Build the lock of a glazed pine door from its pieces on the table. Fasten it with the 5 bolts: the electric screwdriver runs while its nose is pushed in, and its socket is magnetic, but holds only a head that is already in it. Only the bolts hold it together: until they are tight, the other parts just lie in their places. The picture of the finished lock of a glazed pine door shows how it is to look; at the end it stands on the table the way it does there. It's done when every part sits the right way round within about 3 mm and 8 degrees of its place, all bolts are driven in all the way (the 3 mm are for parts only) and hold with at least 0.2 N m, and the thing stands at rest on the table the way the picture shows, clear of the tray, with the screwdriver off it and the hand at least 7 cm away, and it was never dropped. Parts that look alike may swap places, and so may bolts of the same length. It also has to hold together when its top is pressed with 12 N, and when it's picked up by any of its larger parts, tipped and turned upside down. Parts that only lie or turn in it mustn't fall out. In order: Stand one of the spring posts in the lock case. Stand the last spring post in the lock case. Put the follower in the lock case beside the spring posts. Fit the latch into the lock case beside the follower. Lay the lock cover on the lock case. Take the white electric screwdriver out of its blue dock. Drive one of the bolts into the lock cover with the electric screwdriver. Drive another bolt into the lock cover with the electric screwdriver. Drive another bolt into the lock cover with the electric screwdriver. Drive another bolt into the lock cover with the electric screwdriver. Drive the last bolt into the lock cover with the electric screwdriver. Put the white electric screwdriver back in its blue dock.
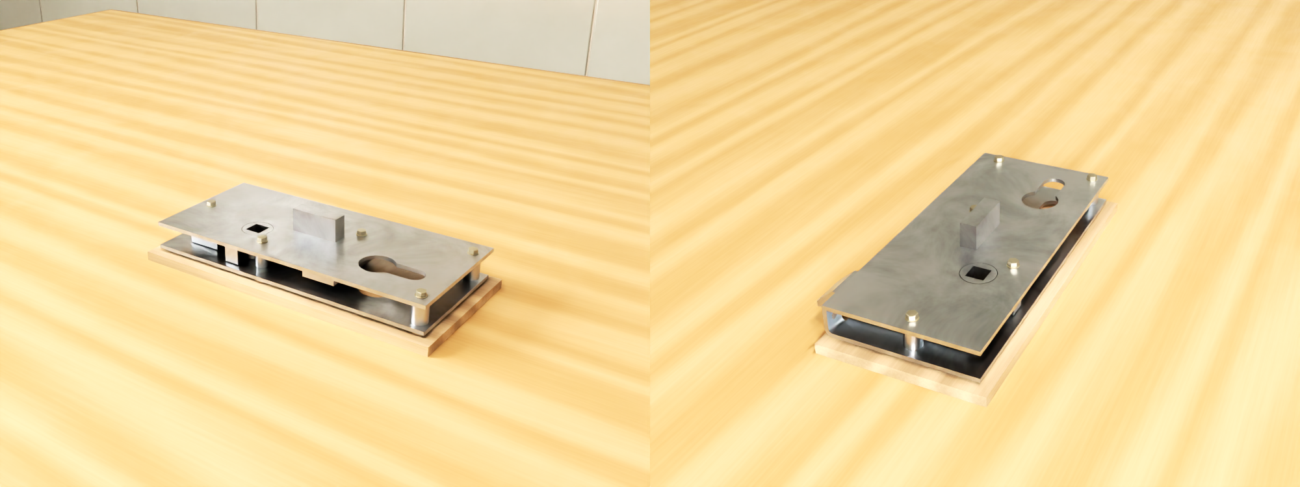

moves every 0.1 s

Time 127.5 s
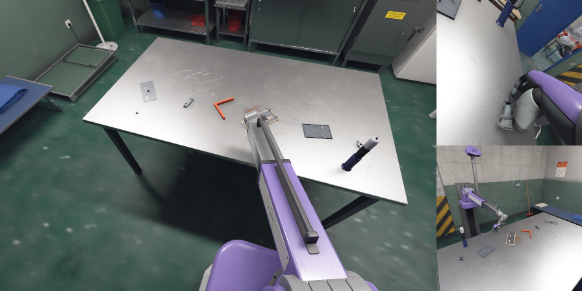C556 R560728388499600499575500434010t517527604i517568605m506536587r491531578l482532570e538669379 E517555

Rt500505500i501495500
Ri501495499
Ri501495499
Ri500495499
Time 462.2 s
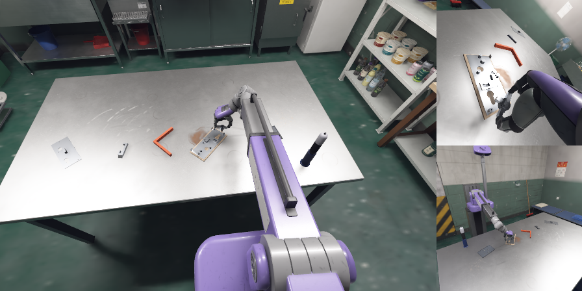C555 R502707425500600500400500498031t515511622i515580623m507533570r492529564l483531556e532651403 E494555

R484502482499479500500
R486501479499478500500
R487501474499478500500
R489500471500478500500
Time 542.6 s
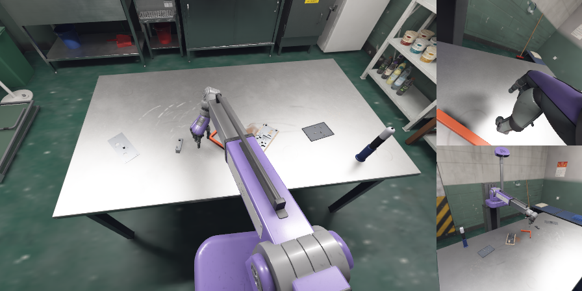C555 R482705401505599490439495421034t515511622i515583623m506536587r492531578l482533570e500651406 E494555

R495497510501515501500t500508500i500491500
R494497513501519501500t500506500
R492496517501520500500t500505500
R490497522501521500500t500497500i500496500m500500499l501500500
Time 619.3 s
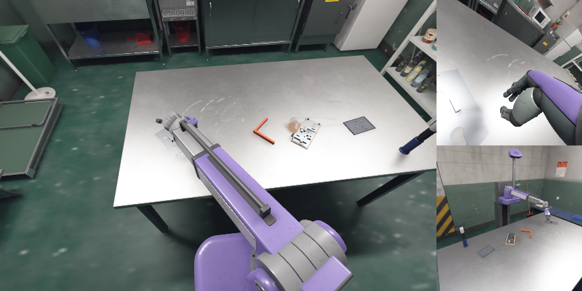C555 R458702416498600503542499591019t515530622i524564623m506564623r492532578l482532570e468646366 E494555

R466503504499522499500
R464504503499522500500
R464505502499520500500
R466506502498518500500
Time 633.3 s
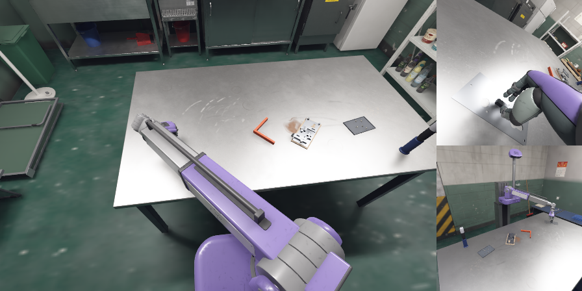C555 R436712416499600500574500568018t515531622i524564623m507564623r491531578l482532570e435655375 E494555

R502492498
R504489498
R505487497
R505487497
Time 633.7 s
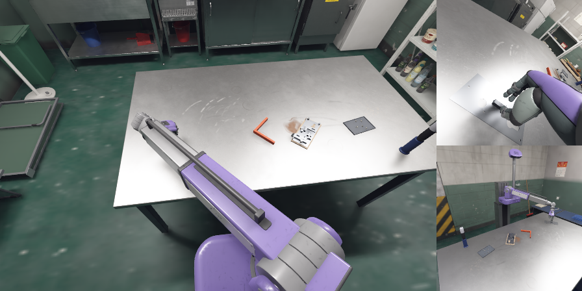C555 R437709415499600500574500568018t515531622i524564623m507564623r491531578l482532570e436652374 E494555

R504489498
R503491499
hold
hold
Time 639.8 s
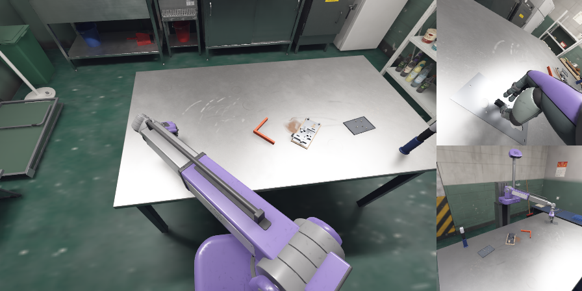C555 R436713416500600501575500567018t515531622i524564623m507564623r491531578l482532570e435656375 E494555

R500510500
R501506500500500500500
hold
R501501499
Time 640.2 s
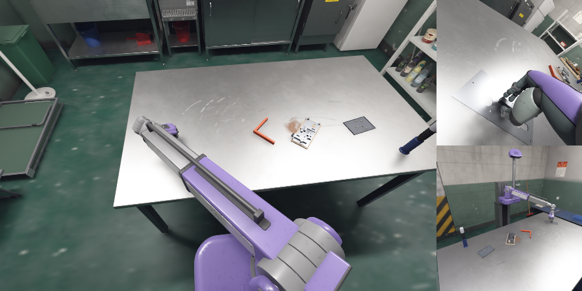C555 R436716416500600501575499566018t515531622i524564623m507564623r491531578l482532570e434659375 E494555

Rt500503500i500496499m500497500
R501499499t500506500i500494499m500495500
Ri500495499m500495500
Rt500505500i500498500m500495500
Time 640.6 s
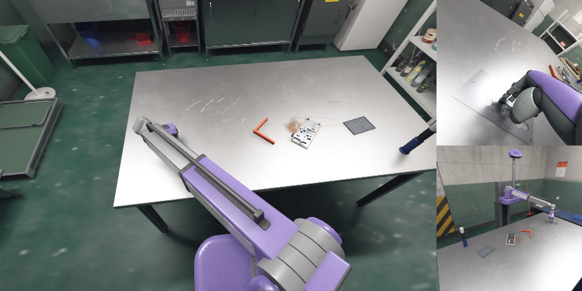C555 R436716416500600501575499566010t515536622i524560622m507560623r491531578l482532570e434659375 E494555

Rt500505500i500504501m500499500
Rt500501499i500501500m500498499
Rt500504498i500497499m499496498r500499498l501500499
Rr500499496l501499497
Rl501499496
Rr500499496l501499496
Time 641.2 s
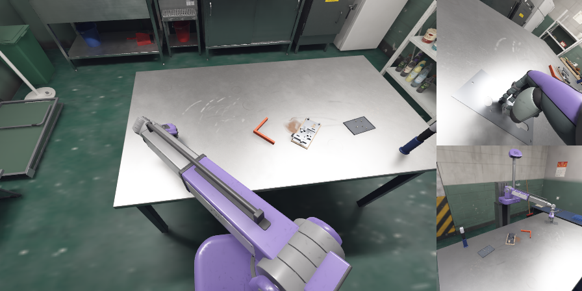C555 R436716416500600501575499566007t515537622i524559622m506559623r492531575l482532567e434659375 E494555

Rr500499496
Ri499498500r500499496l501500498
hold
Rr500500497
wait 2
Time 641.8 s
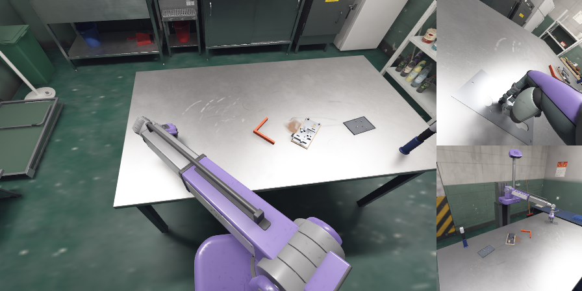C555 R436716416500600501575499566007t515537622i523559622m506559623r492530571l483531563e434659375 E494555

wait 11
Rt501506498i500497499m500495498
R501499499t501512495i499494498m500492496r500500497l500500499
Rt502516493i499491497m499489495r500499496l501500497
R501498498r500499496l501500496
R501496498m499490496r500499496l501500496
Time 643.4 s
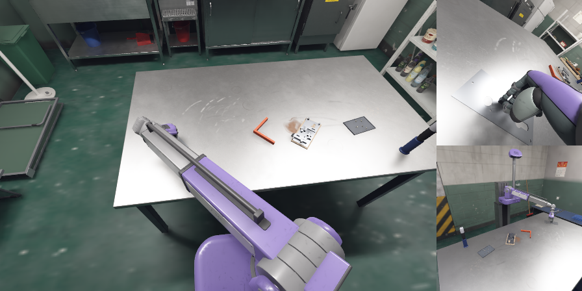C555 R436716416500600501575499566000t515541620i524556621m506556622r492529568l483531560e434659375 E494555

R501494499m500493497r500500496
R501491500t502513494r500500496l500500498
R501488500
R501485499
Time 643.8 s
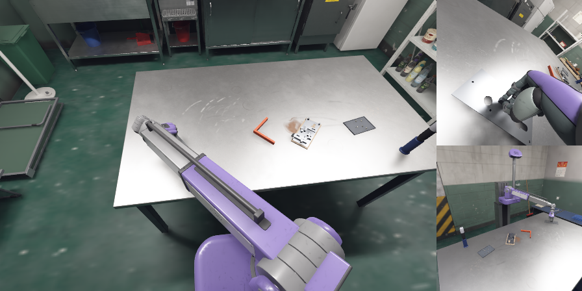C555 R436714416500600501575500566000t516541620i524556621m506556622r492529564l483531557e434657375 E494555

R501485499
R501487499
R500490499
R500492500
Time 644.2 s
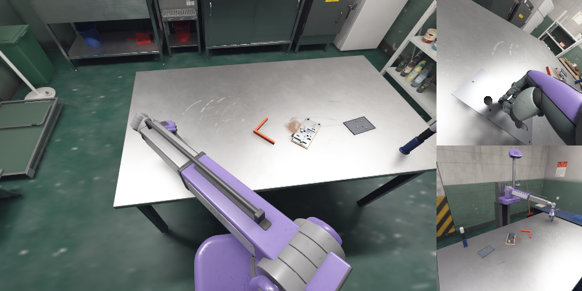C555 R436710416500600501575500566000t516541620i524556621m506556622r492529564l483531557e434654375 E494555

hold
hold
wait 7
R502498500
R506497501500499500500
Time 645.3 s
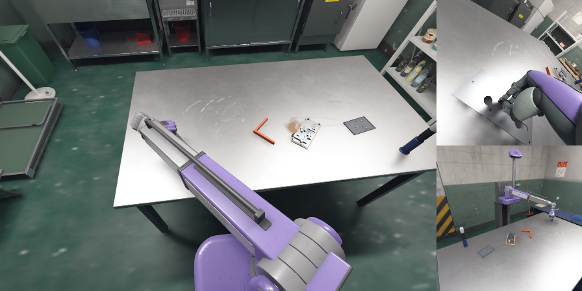C555 R436710416500600501575500566000t516541620i524556621m506556622r492529564l483531557e434653375 E494555

R512496504500498500500
R520494510500496500500
R527493515500494500500t501512495
R534492519500492500500r500500499
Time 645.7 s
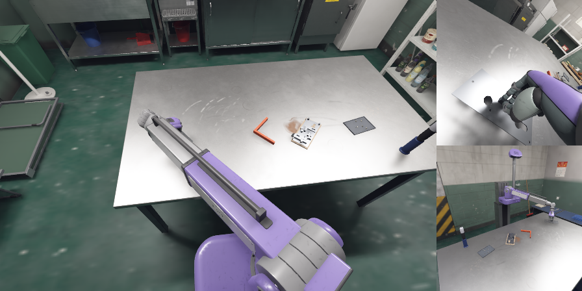C555 R444708420500600500571500571000t516541620i524556621m506556622r492529564l483531557e441652377 E494555

R539491520500491500500
R542492519500490500500
R543493516501489500500m499493496
R545494515501489500500
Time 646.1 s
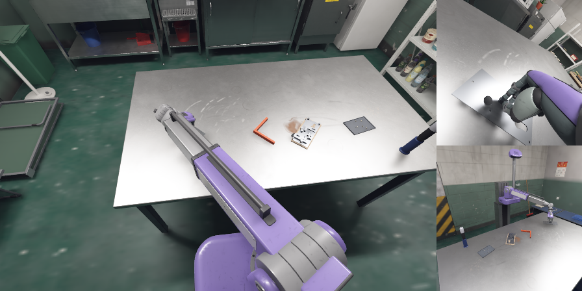C555 R459706427500600500560500580000t516541620i524556621m506556622r492529564l483531557e457650381 E494555

R545493514501489499500
R546493514500488499500i498494499m500493497
R545493512500488500500
R546495511500487500500
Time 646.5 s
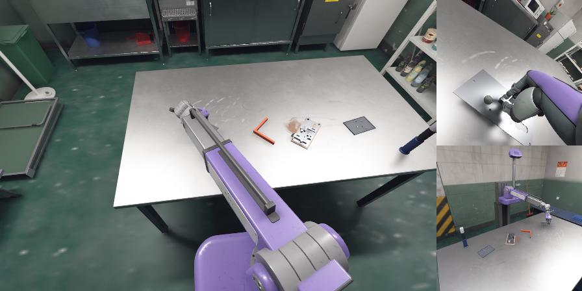C555 R475705433500600500547500588000t516541620i523556622m506556622r492529564l483531557e475649383 E494555

R547496509501487500500t501513495i499492498m500492497
R549497508501486499500
R549497507501486500500t501515494
R549497507500486500500i499494498
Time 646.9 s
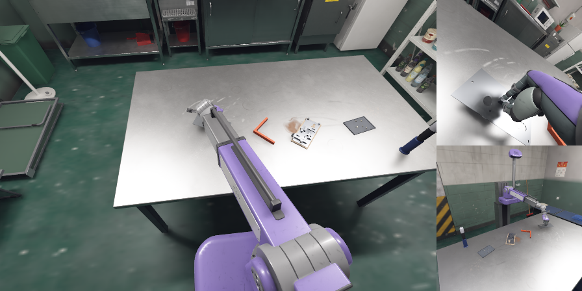C555 R493704436500600501530499595000t515541621i524555621m506555623r492529564l483531557e494648384 E494555

R549497507500486500500m499492496
R547497506500486499500
R547496505500485499500
R547495503500485499500
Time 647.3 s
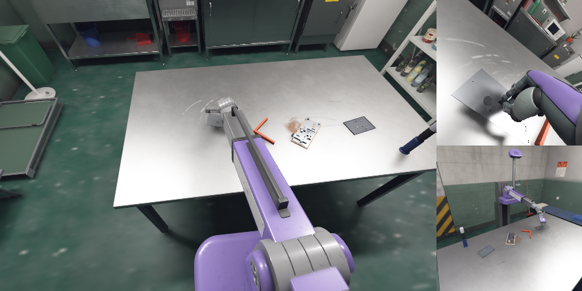C555 R510704439500600500511500599000t515541621i524555621m506555623r492529564l483531557e513648385 E494555

R548494502501485500500
R548495501501485500500
R549495500500485500500
R548495500500485499500i499495498
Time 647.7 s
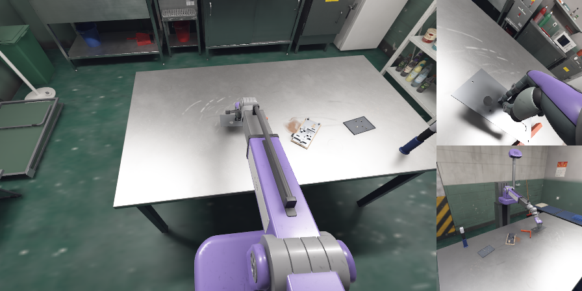C555 R528703439499600501492499600000t515541621i524555621m506555623r492529564l483531557e533647386 E494555

R547496499500485499500
R546497499500485499500
R546498498499486500500
R545498500499486500500
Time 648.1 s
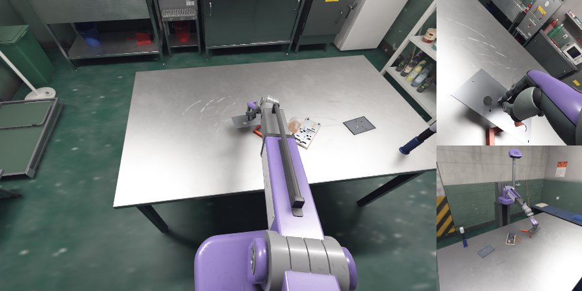C555 R545702439499600501473499596000t515541621i524555621m506555623r492529564l483531557e551646387 E494555

R545499500499486500500t502515493
R546500499500486499500
R548500497500486499500
R548499496500486500500
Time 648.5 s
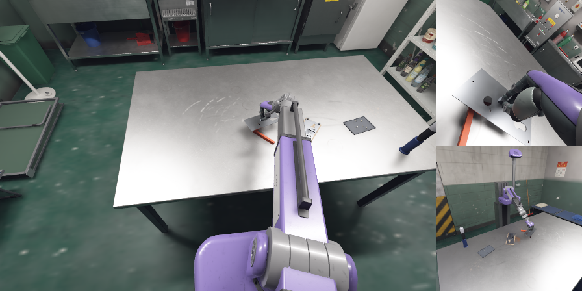C555 R563706436500600501455499589000t515541621i524555621m506555623r492529564l483531557e571650387 E494555

R547498496499487500500
R546498497499488500500
R546499496499488500500
R546501495500488500500
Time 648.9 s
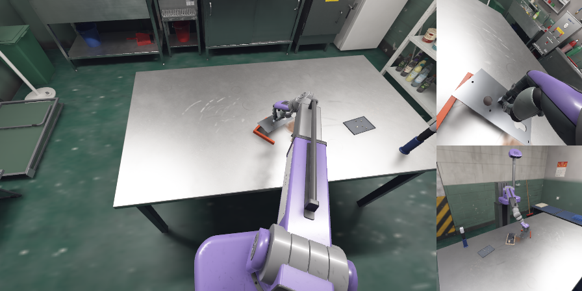C555 R581706435499600501441499580000t515541621i524555621m506555623r492529564l483531557e589651390 E494555

R546502493500489500500
R546502491499490499500
R546502490499490499500
R546502489499490500500
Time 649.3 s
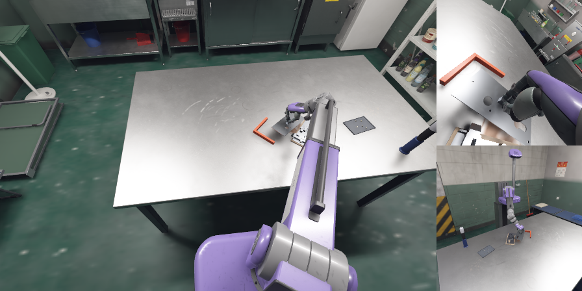C555 R598708432499600501430499572000t515541621i524555621m506555623r492529564l483531557e607652391 E494555

R546502489500490500500
R545501489500491500500
R543501489500492500500
R538501489499493500500
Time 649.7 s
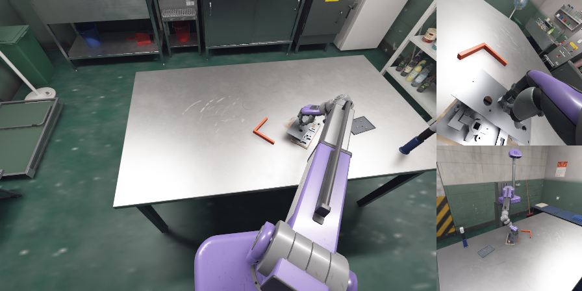C555 R615709428499600501422498563000t515541621i524555621m506555623r492529564l483531557e624653391 E494555

R531502489499494499500
R522501491500496499500t502516493m500491496
R515500493500498500500
R507498496500499500500
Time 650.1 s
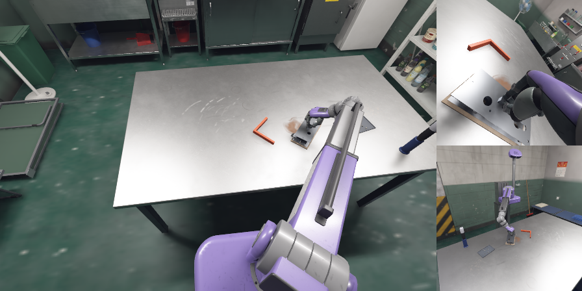C555 R623710425499600501419499559000t515541621i524555621m507555623r492529564l483531557e633655390 E494555

Rm499491495
hold
hold
hold
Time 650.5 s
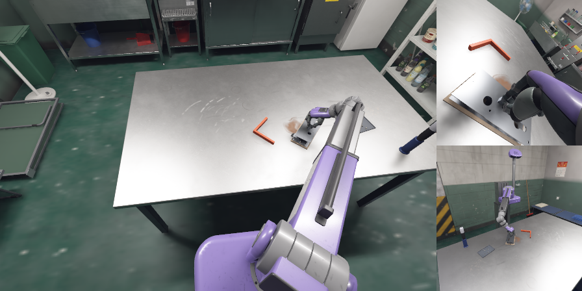C555 R623710425499600500419499559000t515541621i524556621m506555622r492529564l483531557e634655390 E494555

R500498499
hold
hold
hold
hold
hold
hold
Ri499495499
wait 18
Ri499496499
hold
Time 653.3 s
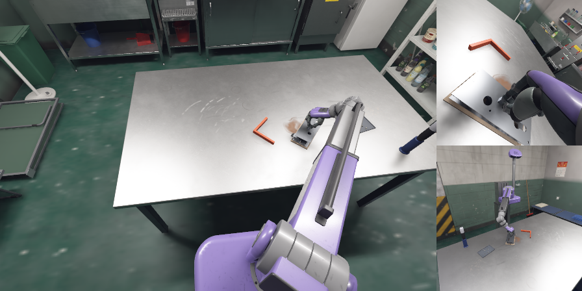C555 R623710425499600500419499559000t515541621i524556621m506555622r492529564l483531557e634655390 E494555

Rt503516492
hold
Ri499495498
hold
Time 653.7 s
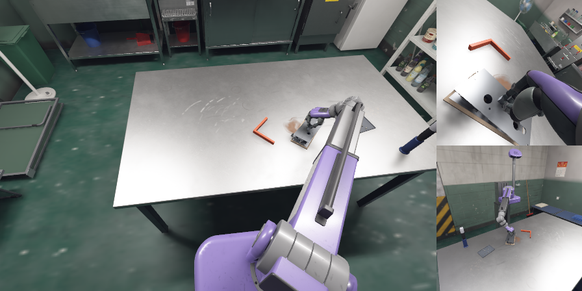C555 R623710425499600500419499559000t517542621i524557622m506555622r492529564l483531557e634655390 E494555

Rt501515493i498493498
Ri498492498
Rt500514494
hold
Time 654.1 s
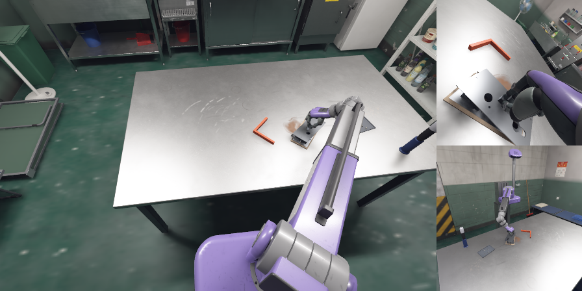C555 R623710425499600500419499559000t517542621i523557622m506555622r492529564l483531557e634655390 E494555

Rt500515493
Rm499492496
hold
hold
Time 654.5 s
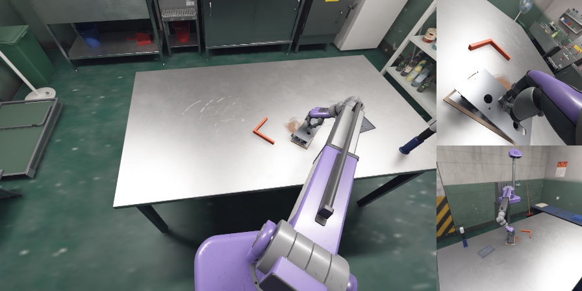C555 R623710425499600500419499559000t516541621i523557622m506555622r492529564l483531557e634655390 E494555

hold
Ri499494498
hold
Rt500515493
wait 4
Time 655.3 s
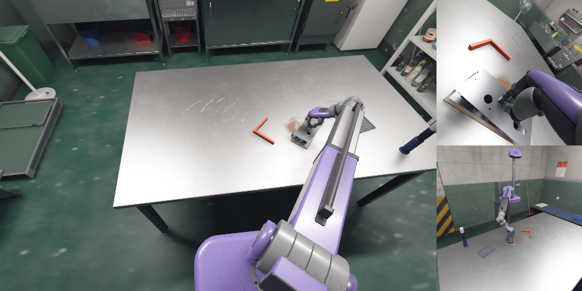C555 R623710425499600500419499559000t516541621i523557622m506555622r492529564l483531557e634655390 E494555

hold
hold
hold
hold
Rt500515493
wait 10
Rt499515493
hold
hold
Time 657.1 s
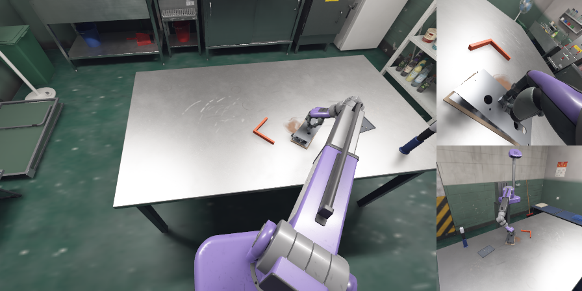C555 R623710425499600500419499559000t515541621i523557622m506555622r492529564l483531557e634655390 E494555

Rt500515493
hold
hold
hold
hold
hold
hold
hold
hold
hold
hold
hold
hold
hold
hold
hold
hold
hold
hold
hold
hold
hold
hold
hold
hold
hold
hold
hold
hold
Rt501515493
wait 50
Ri500495498
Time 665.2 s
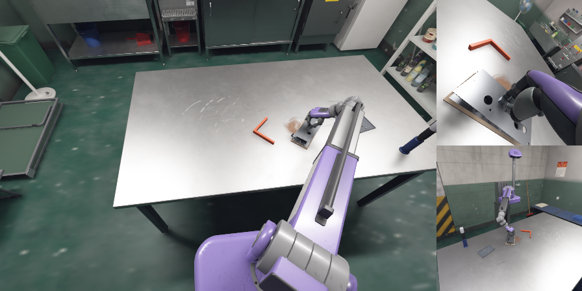C555 R623710425499600500419499559000t515541621i523557622m506556622r492529564l483531557e634655390 E494555

hold
hold
hold
Ri499496499
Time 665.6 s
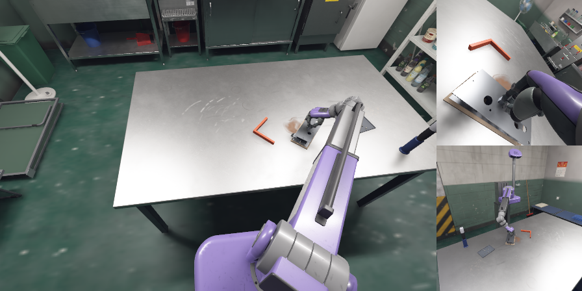C555 R623710425499600500419499559000t515541621i524556622m506556622r492529564l483531557e634655390 E494555

hold
hold
hold
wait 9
Ri499495498
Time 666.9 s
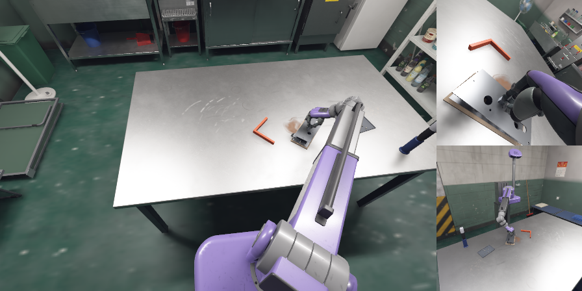C555 R623710425499600500419499559000t515541621i524557622m506556622r492529564l483531557e634655390 E494555

hold
hold
hold
Rt501515493i499495499
